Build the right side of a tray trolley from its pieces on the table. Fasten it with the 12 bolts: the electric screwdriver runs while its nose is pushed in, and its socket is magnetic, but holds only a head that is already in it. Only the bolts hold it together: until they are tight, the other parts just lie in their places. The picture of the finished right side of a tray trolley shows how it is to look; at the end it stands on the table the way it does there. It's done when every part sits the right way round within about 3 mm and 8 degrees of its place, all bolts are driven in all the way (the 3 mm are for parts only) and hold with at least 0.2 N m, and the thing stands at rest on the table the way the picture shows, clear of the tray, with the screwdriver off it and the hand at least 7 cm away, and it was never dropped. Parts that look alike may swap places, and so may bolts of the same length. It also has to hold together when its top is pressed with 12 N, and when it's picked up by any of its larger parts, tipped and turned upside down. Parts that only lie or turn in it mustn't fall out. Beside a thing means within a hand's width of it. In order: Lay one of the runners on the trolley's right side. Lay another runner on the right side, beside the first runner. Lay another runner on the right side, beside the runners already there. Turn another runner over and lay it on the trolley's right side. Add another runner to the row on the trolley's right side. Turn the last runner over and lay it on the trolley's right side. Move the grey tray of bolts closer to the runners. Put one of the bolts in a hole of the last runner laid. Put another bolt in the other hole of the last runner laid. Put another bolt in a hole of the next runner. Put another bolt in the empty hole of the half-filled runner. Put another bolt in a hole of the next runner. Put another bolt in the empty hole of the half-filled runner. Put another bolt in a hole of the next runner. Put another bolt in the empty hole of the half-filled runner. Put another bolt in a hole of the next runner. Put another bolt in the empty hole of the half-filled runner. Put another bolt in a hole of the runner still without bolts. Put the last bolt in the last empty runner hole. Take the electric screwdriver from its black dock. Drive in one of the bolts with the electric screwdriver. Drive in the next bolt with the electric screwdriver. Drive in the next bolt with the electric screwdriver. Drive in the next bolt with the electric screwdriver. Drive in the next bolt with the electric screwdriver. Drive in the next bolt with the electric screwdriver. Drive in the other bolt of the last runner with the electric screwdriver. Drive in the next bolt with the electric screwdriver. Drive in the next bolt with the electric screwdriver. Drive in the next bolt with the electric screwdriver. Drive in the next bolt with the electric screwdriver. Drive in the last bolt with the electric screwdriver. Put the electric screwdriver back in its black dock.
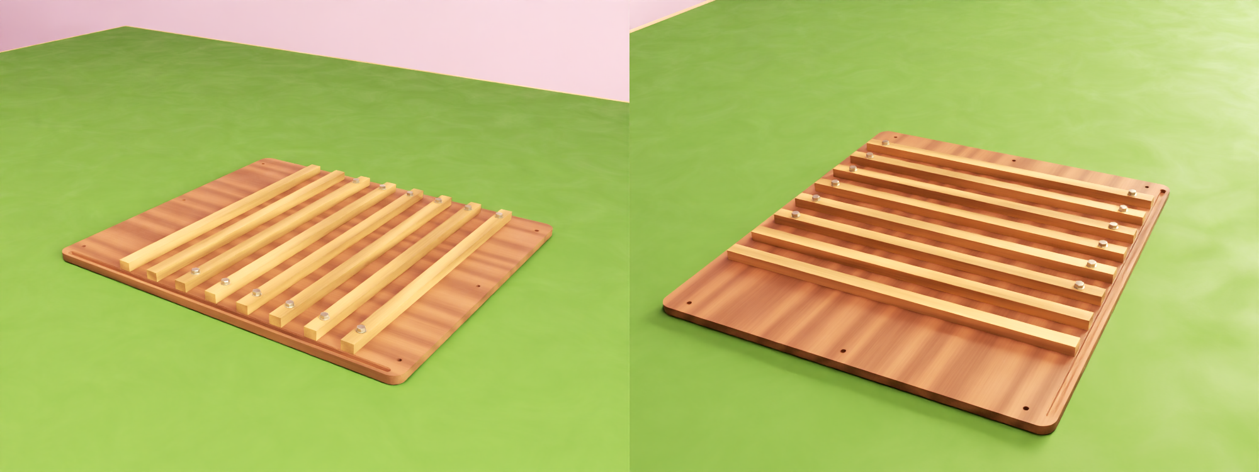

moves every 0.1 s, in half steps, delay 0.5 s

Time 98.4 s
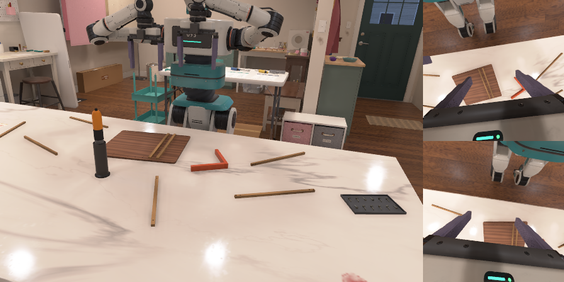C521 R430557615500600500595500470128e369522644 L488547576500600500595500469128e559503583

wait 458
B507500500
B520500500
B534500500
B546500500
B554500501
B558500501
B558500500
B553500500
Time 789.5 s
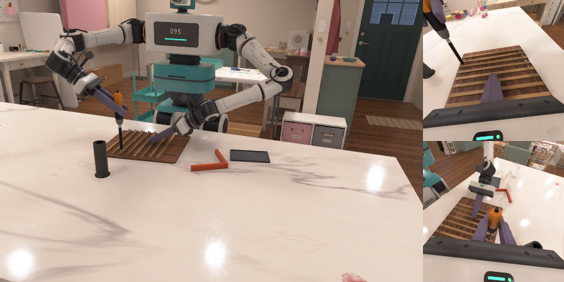C521 R428580522579562502502500400027e359528593 L445615546416553513516500599000e569552554

hold
hold
hold
hold
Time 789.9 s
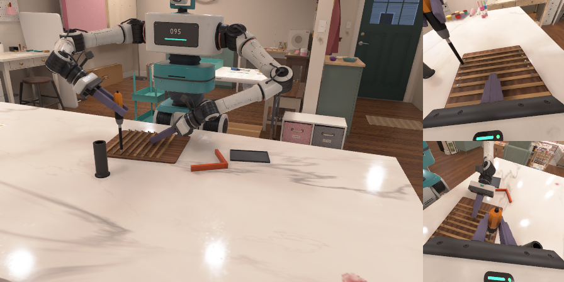C521 R428580522579562502502500400027e359528593 L445615546416553513516500599000e569552554

hold
hold
hold
hold
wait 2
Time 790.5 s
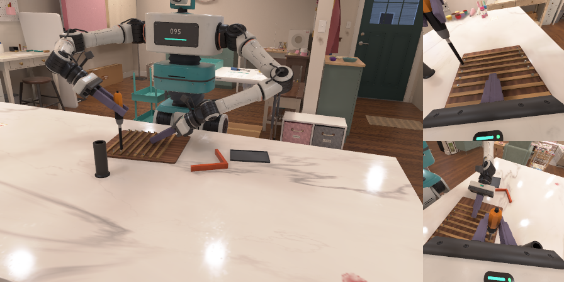C521 R428580522579562502502500400027e359528593 L445615546416553513516500599000e569552554

hold
hold
hold
hold
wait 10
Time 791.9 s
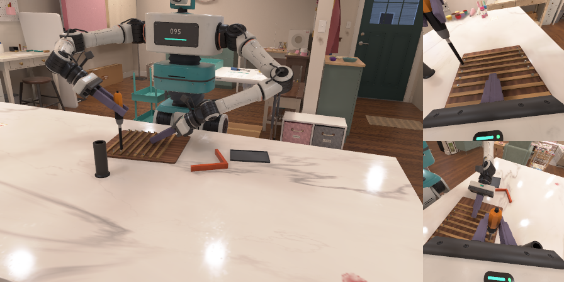C521 R428580522579562502502500400027e359528593 L445615546416553513516500599000e569552554

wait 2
R499502498
R497504499
R499504498
R499502498
R500502500
hold
R498504501
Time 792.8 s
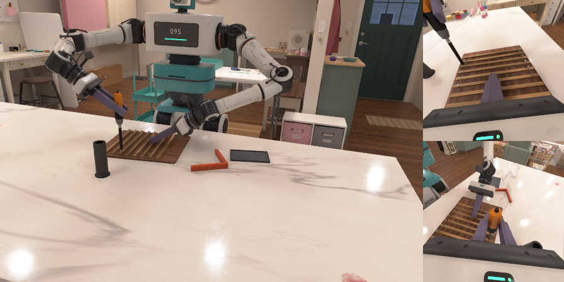C521 R428580522579562502502500400027e359528593 L445615546416553513516500599000e569552554

R500508500
R500510500
R500512500
R497514499
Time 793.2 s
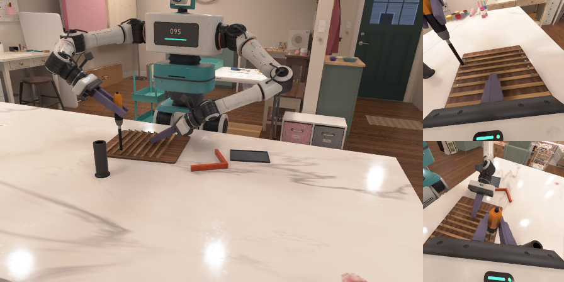C521 R428581521579562502502500400027e360528593 L445615546416553513516500599000e569552554

R497514499e501498497
hold
R499512498
hold
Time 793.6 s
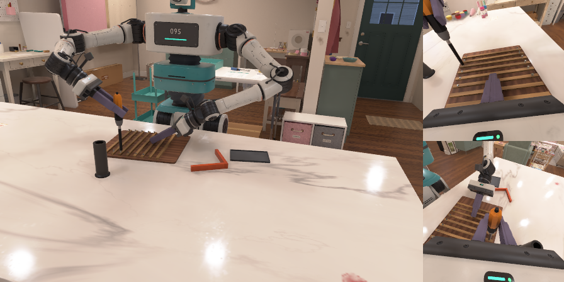C521 R428581521579562502502500400027e360529593 L445615546416553513516500599000e569552554

hold
hold
hold
hold
